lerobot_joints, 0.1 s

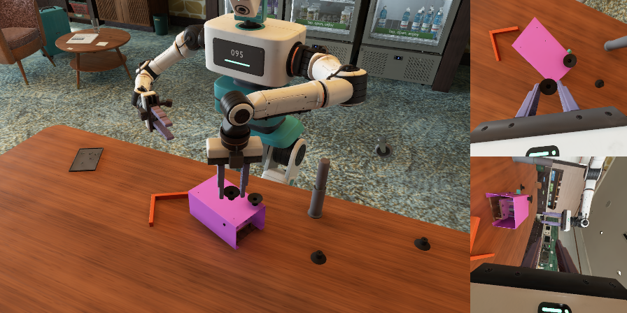R joints 11 55 -29 123 -54 23 -161, 442 -62 242, 42 91 0, 0 0 100, 36. L joints 105 39 -103 77 -73 89 -103, 540 243 206, -3 -7 -100, -66 75 -3, 44. Torso joints 333. Base. Camera 1130 642 837, -68 -45 -59, -55 83 0
{"right_j1.pos": 11.0, "right_j2.pos": 54.5, "right_j3.pos": -28.8, "right_j4.pos": 122.8, "right_j5.pos": -54.3, "right_j6.pos": 23.0, "right_j7.pos": -161.4, "right_grip.pos": 28, "left_j1.pos": 105.3, "left_j2.pos": 39.3, "left_j3.pos": -102.6, "left_j4.pos": 76.6, "left_j5.pos": -73.4, "left_j6.pos": 89.2, "left_j7.pos": -102.6, "left_grip.pos": 34, "t1.pos": 332.8, "forward.pos": 0.0, "left.pos": 0.0, "turn_left.pos": 0.0}

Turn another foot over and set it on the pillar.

{"right_j1.pos": 10.9, "right_j2.pos": 54.5, "right_j3.pos": -28.8, "right_j4.pos": 122.7, "right_j5.pos": -54.2, "right_j6.pos": 23.1, "right_j7.pos": -161.5, "right_grip.pos": 28, "left_j1.pos": 105.6, "left_j2.pos": 39.1, "left_j3.pos": -104.2, "left_j4.pos": 78.7, "left_j5.pos": -77.3, "left_j6.pos": 88.4, "left_j7.pos": -101.7, "left_grip.pos": 31, "t1.pos": 332.9, "forward.pos": 0.0, "left.pos": 0.0, "turn_left.pos": 0.0}
